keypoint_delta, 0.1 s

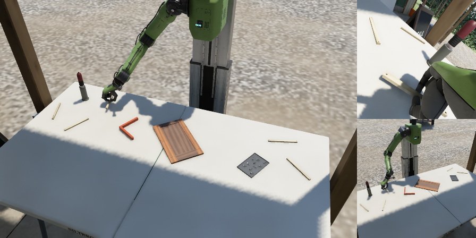R -454 1178 1561, -1 100 0, -99 -2 13, 1, tips 18 35 106, 19 57 108, 6 44 64, -10 42 57. Base. Camera 1197, -1 65 76, 100 1 0

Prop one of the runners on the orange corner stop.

R500498500496500499505500498t500504499i500496498m500500500r500500500
